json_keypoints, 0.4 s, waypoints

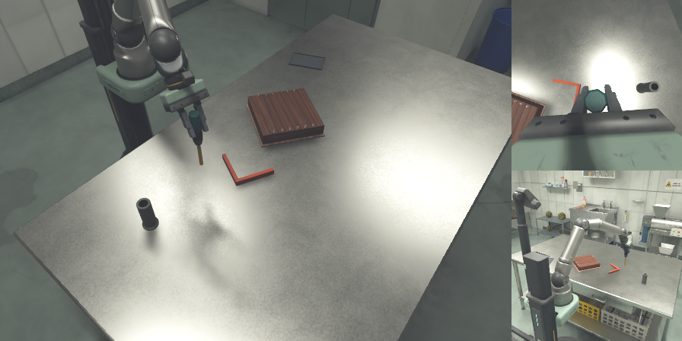R 658 -231 253, 49 -11 -87, -20 -98 1, 29. Base. Camera 1251 -703 933, -42 51 -75, 76 64 0
{"arm": {"points": [599.2, -218.1, 356.7, 662.8, -207.1, 252.6, 652.9, -254.9, 252.9]}, "base": [0.0, 0.0, 0.000]}

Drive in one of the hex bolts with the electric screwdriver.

{"arm": {"points": [621.0, -53.7, 349.6, 681.1, -57.4, 245.3, 676.7, -76.9, 245.4]}}
